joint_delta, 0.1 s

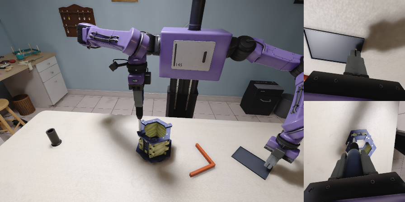R joints 114 59 77 118 70 110 108, 433 -209 308, 0 2 -100, -100 -7 0, 34. L joints 50 77 102 106 -85 -70 6, 442 366 38, 10 -10 -99, 69 73 -1, 2. Torso joints 781. Base. Camera 889 -95 620, -82 -12 -56, -15 99 1

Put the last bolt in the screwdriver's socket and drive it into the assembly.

R497501499500501497500491 L514499503517538483555501 B500500500
